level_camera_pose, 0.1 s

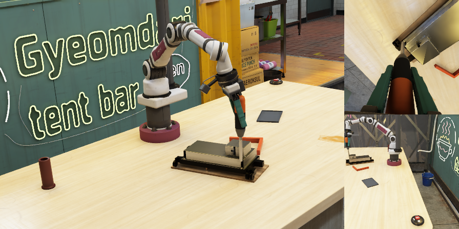R 184 544 1539, 26 96 5, -20 0 98, 35. Camera 748, -2 31 95, 100 7 0
R546636635526596505480500598035

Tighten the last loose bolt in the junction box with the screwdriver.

R550630634526596499507500600025
